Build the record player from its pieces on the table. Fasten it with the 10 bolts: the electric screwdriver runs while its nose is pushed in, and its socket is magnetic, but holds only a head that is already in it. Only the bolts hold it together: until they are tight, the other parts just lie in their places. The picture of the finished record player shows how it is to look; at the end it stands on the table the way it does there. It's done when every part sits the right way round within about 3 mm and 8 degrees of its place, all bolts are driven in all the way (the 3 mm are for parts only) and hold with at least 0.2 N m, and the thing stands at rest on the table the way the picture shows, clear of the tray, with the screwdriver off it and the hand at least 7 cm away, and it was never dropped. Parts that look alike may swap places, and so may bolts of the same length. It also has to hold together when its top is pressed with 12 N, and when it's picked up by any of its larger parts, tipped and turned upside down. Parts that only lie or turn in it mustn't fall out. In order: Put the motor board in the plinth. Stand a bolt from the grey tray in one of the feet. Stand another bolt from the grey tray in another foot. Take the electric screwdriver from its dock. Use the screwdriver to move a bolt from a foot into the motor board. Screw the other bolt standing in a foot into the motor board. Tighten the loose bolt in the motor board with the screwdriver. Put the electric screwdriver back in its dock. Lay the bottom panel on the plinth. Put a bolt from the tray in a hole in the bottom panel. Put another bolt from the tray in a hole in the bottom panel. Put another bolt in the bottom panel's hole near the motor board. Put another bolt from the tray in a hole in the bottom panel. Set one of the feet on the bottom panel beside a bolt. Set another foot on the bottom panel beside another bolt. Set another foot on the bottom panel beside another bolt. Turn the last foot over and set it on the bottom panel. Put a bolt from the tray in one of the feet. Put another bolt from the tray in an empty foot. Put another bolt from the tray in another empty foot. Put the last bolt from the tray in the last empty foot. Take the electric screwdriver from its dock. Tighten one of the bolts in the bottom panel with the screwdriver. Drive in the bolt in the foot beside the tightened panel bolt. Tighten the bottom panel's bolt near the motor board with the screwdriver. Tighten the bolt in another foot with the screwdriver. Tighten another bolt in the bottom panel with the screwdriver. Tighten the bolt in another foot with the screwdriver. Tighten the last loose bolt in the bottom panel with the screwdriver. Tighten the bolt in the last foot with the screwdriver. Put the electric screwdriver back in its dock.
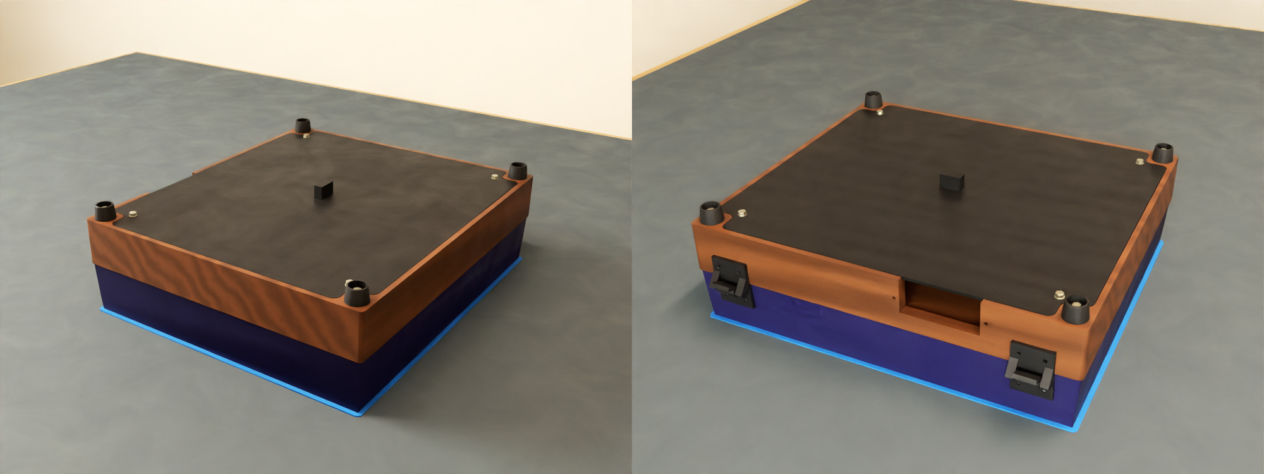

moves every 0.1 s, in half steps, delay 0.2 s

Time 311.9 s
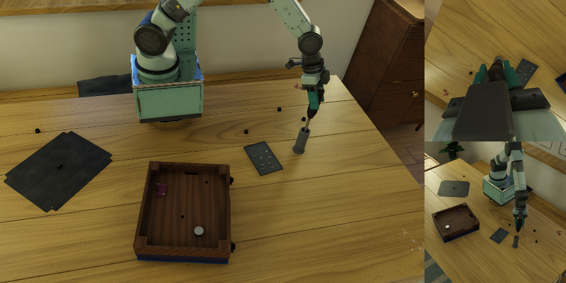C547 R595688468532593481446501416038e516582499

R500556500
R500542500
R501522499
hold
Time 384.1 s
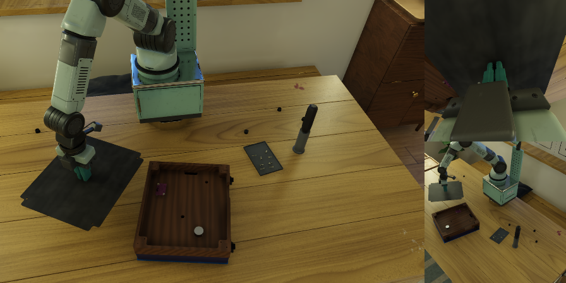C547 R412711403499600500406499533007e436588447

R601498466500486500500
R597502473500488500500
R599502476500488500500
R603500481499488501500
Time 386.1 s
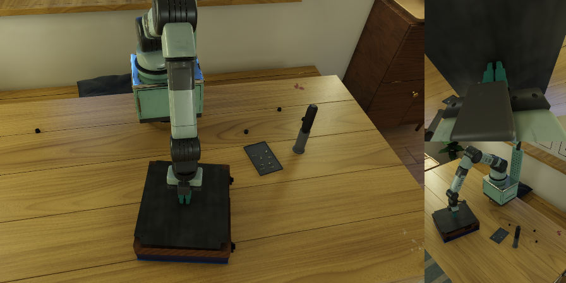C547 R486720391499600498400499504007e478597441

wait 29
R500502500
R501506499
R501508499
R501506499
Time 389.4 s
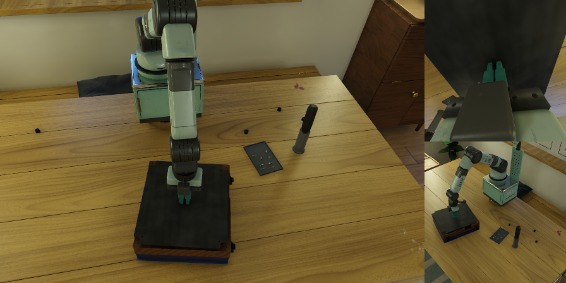C547 R486720391499600498400499504007e478597441

R500504500
R500504500
R500504500
R500504500
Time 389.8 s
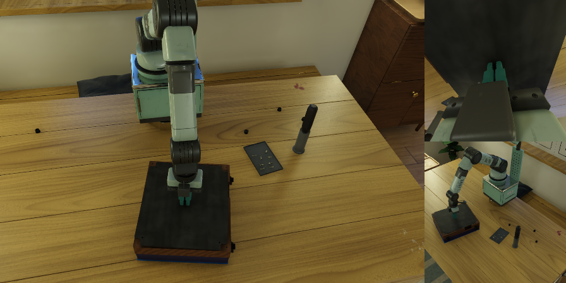C547 R486722391499600498400499504007e479598441

R500500500
hold
hold
hold
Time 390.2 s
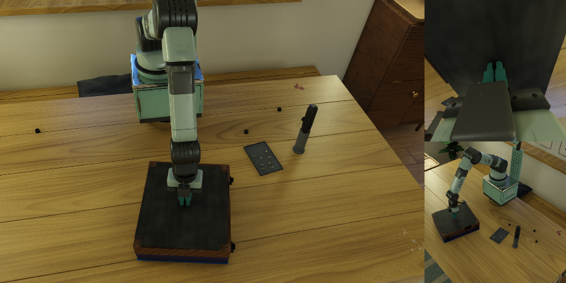C547 R486722391499600499400499504007e479598440

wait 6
R503500500
hold
R503500500
R503500500
R504502499
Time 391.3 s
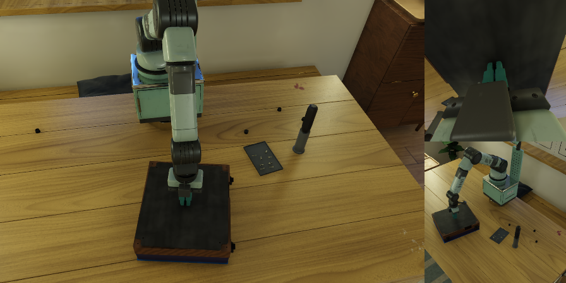C547 R486722391499600498400499504007e479598440

hold
R503502500501500499500
hold
hold
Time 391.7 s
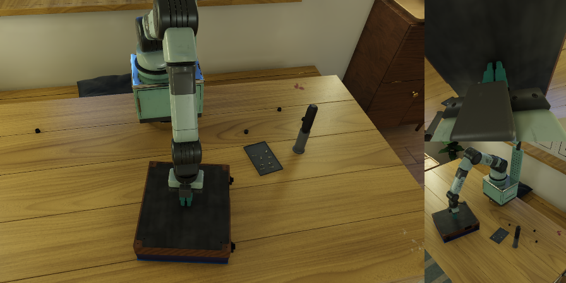C547 R487722391499600498400499503007e479598440

R501502504
hold
R501500504
R501502504501500499500
R501502504
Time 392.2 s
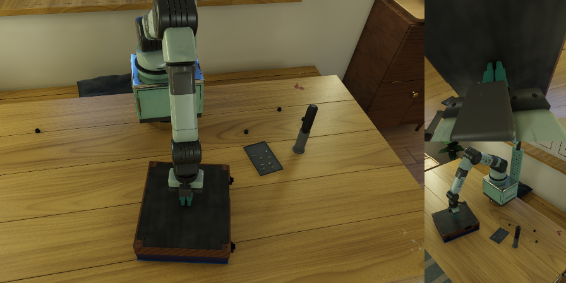C547 R487722392499600499400499503007e479598440

hold
R501502504
hold
hold
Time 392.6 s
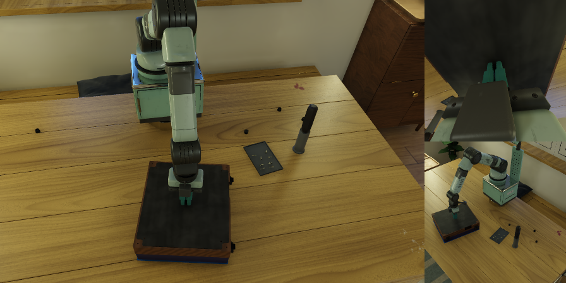C547 R487723392500600499400500503007e478598440

R500500503
hold
R499502501
R500502500
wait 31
R500502500500500500515
hold
hold
hold
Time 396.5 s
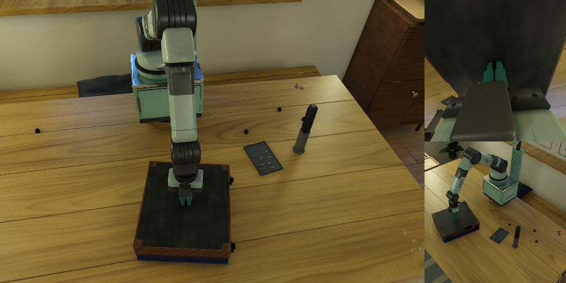C547 R487723392500600499400500503007e478598440

hold
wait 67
R500494500
R499478501
R505460503500502500500
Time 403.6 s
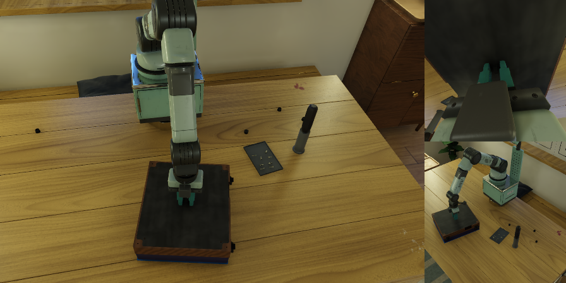C547 R487723392500600499400500503022e478598440

R524444506501510499500
R547442511501520499500
R574462523503532497500
R592486531503540497500
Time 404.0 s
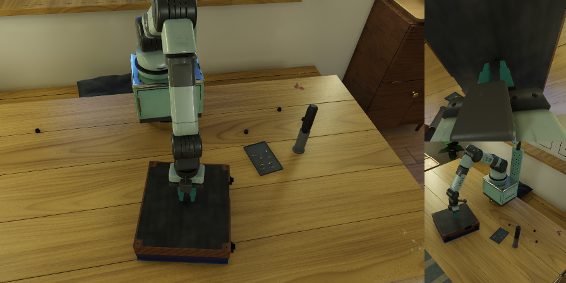C547 R489716393500600500400500506022e479594443

R601498536502546496500
R603500537502546496500
R604500544502546496500
R600500550502546496504
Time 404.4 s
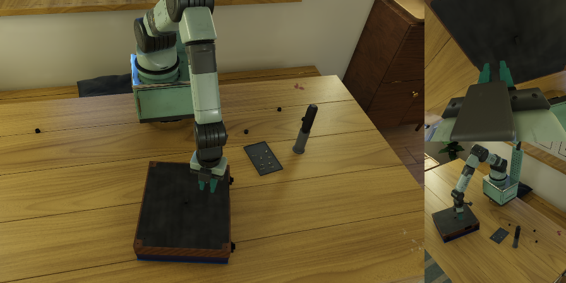C547 R506711398502600501405502532022e489592450

R597500553500546494500
R596500557500546494500
R594498561500546494497
R588498563500546494500
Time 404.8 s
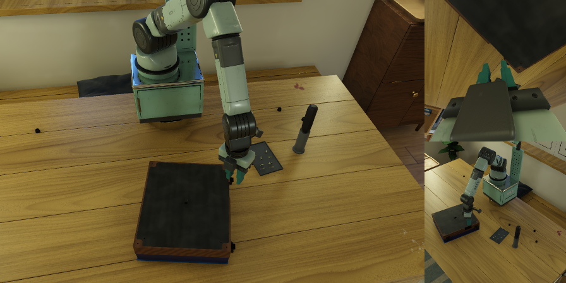C547 R526711407506600500421504561026e501592458

R584500567500546494500
R581502573500546494500
R573502574499544496500
R572504575499544496500
